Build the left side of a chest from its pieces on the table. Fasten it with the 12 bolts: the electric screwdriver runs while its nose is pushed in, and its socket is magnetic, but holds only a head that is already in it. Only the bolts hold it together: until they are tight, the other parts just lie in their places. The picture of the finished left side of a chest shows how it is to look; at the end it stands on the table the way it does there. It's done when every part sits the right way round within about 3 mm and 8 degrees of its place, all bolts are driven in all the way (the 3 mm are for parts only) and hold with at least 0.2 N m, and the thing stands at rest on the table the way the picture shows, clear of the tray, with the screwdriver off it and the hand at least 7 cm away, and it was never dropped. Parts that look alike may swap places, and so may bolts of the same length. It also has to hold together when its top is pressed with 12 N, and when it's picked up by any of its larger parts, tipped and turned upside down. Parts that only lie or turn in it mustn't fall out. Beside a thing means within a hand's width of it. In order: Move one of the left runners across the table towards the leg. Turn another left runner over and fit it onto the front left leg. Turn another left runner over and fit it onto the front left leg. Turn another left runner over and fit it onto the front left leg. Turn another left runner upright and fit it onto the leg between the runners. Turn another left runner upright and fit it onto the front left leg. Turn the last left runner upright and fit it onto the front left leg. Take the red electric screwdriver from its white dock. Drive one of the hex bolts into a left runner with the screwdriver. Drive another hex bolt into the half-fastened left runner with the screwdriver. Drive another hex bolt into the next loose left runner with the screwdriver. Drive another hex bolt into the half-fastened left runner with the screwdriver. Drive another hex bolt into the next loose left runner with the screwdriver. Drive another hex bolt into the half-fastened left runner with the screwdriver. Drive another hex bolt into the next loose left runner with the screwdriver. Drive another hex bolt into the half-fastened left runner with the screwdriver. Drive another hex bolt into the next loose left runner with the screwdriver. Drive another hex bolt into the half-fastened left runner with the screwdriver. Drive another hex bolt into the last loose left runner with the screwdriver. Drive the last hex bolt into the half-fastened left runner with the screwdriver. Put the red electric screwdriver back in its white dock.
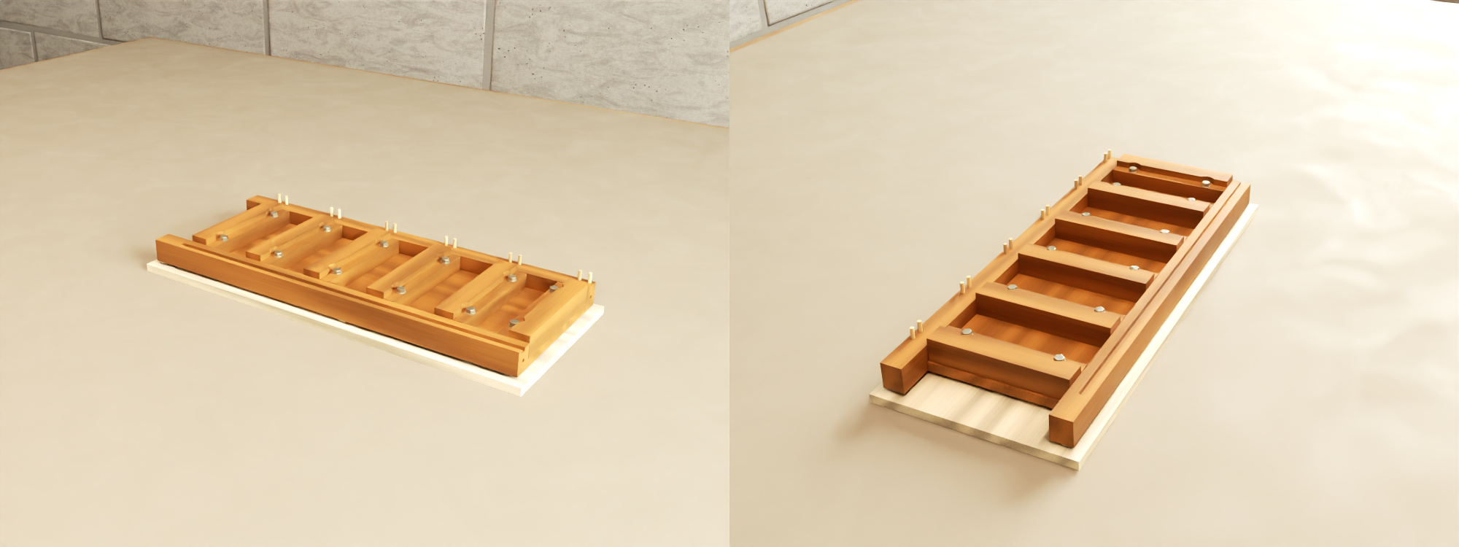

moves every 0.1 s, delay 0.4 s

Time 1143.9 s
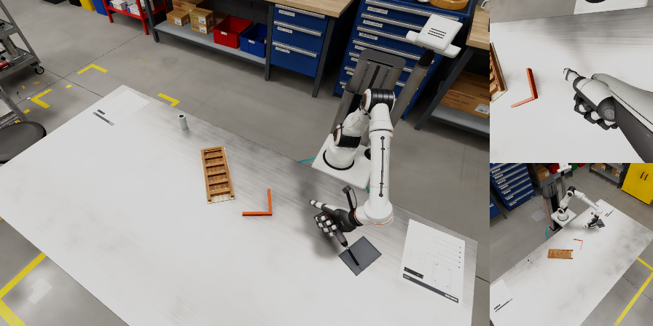C551 R566757374416549479525572565000t592636614i531554586m507551577r483552568l460554586e626664457

R500497501
hold
R499497502
R499498504
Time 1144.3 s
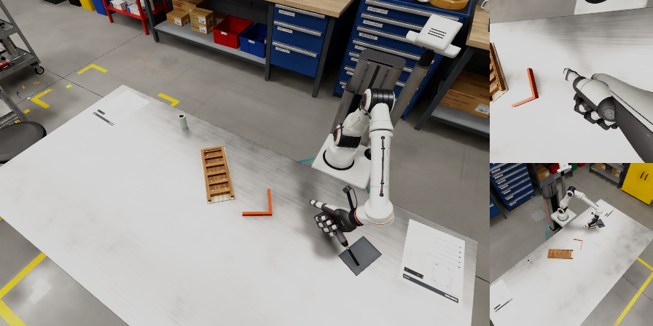C551 R566756374416549479525572565000t592636614i531554586m507551577r483552568l460554586e626664457

R498498505
R498497505
R498497505
R498498504
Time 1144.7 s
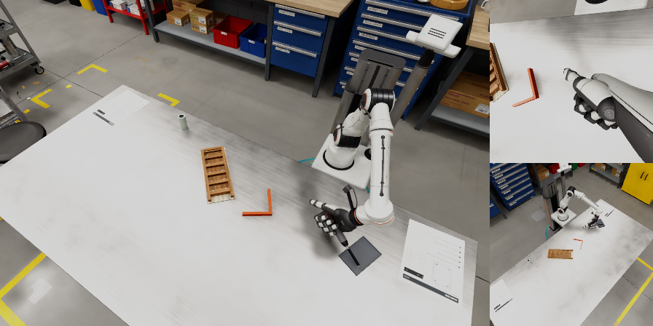C551 R566756374416549479525572565000t592636614i531554586m507551577r483552568l460554586e626664458

hold
hold
hold
hold
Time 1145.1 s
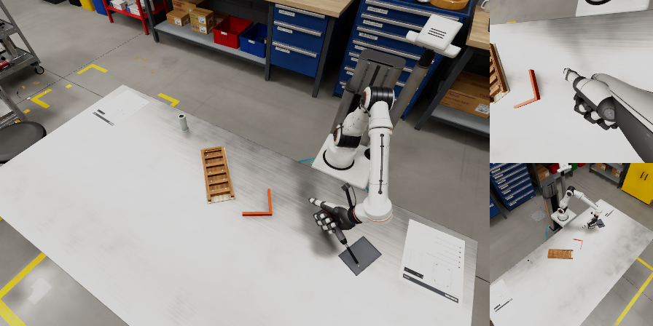C551 R565756376416549479525572565000t592636614i531554586m507551577r483552568l460554586e626663459

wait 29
R500498501499499499500
R500497499498498501500
R499496498496497503500
R499496498495497504500
R499496498495497504500
R499497499496497503500
